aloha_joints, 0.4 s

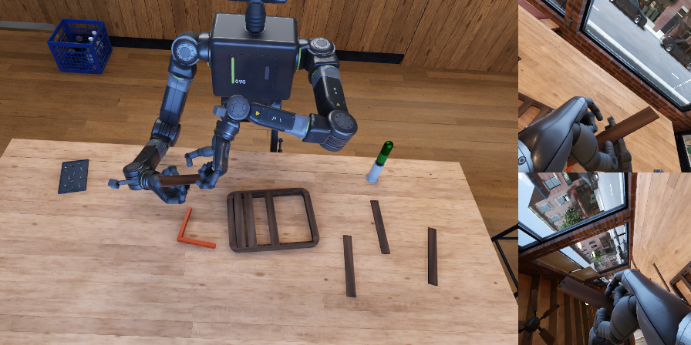R joints 22 17 4 92 119 -59 71, 520 -176 1089, -2 64 77, 78 50 -39, 13, tips 18 28 106, 18 67 107, 6 45 63, -10 43 56, -21 41 51. L joints 87 9 -75 102 40 -80 155, 508 -155 1092, 30 -84 -46, -78 -49 39, 25, tips 17 -19 106, 17 -75 108, 6 -44 74, -10 -40 66, -21 -39 59. Torso joints 284. Base. Camera 1090 2 1881, -61 3 -79, -2 100 6
[1.517, 0.154, -1.312, 1.781, 0.696, -1.390, 2.703, 0.26, 0.017, -0.019, 0.106, 0.017, -0.075, 0.108, 0.006, -0.044, 0.074, -0.010, -0.040, 0.066, -0.021, -0.039, 0.059, 0.387, 0.292, 0.074, 1.611, 2.073, -1.028, 1.241, 0.14, 0.018, 0.028, 0.106, 0.018, 0.067, 0.107, 0.006, 0.045, 0.063, -0.010, 0.043, 0.056, -0.021, 0.041, 0.051, 0.284, 0.000, 0.000, 0.000]

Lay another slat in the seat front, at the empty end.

[1.493, 0.121, -1.344, 1.758, 0.617, -1.361, 2.769, 0.26, 0.017, -0.019, 0.106, 0.017, -0.075, 0.108, 0.006, -0.044, 0.073, -0.010, -0.040, 0.066, -0.021, -0.040, 0.059, 0.388, 0.292, 0.074, 1.612, 2.073, -1.028, 1.242, 0.00, 0.018, 0.033, 0.104, 0.019, 0.061, 0.105, 0.006, 0.044, 0.064, -0.010, 0.043, 0.056, -0.021, 0.041, 0.051, 0.284, 0.000, 0.000, 0.000]
